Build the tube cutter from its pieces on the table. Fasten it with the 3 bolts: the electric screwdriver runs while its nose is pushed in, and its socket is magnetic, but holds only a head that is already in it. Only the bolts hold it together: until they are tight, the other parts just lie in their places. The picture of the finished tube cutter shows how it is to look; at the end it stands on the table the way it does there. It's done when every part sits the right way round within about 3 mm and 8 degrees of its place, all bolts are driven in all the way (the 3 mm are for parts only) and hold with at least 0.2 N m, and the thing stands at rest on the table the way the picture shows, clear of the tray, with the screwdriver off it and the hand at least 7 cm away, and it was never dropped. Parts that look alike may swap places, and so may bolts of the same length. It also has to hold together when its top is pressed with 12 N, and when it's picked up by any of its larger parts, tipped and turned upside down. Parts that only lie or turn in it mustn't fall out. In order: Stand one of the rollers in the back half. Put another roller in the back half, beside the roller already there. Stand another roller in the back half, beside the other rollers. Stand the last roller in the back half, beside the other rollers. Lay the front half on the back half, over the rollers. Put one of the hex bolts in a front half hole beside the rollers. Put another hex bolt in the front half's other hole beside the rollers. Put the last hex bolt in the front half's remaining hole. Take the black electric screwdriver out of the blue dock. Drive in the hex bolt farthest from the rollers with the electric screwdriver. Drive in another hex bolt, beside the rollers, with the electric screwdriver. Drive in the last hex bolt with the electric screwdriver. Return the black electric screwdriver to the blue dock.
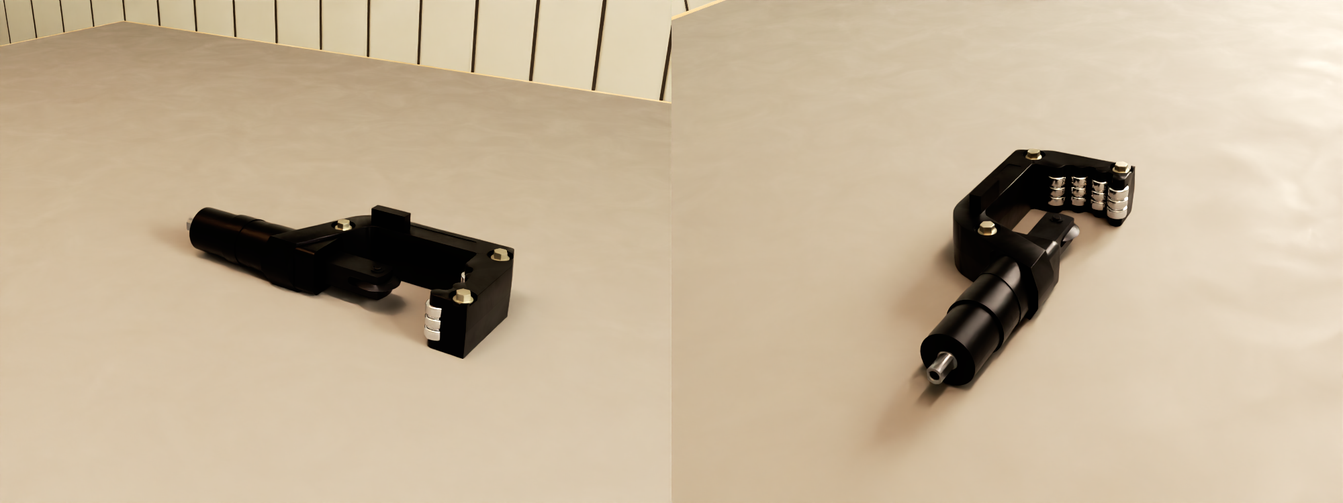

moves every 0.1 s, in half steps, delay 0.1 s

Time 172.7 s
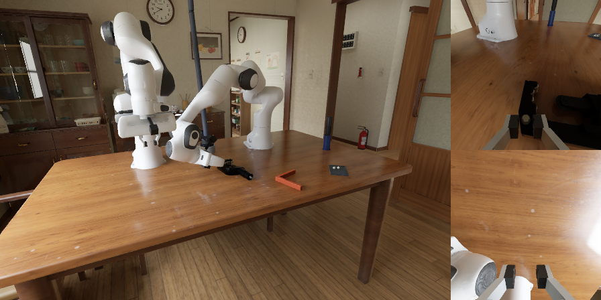C518 R434565458500600501413501451026e391454551 L494607533572540557562500422017e519506560

L509472500498494504500
L523464498497484505493
L542462497494472508500
L559470498489462508500
L574478495486454511500
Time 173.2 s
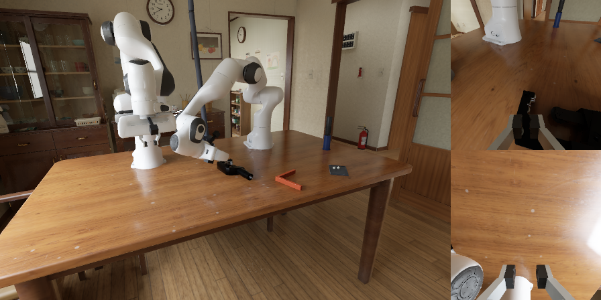C518 R434565458500600501413501451026e391454551 L499601533564543563570500428009e525498561

L583488495485448512500
L589496493483446512500
L589500496482444509500
L589502496481444506500
L589502496479446505500
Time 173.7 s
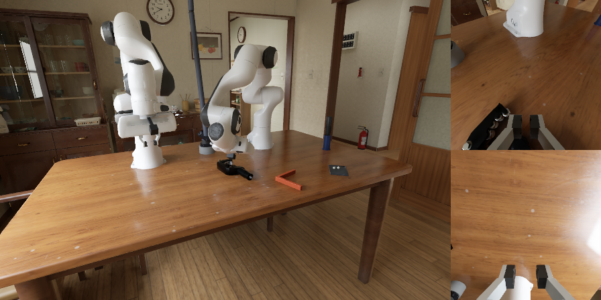C518 R434565458500600501413501451026e391454551 L520598532528557577594500466009e544482565

L588500495479446503500
L589500493479446501500
L589502491479446498500
L589504491479448496500
L588502490480448495500
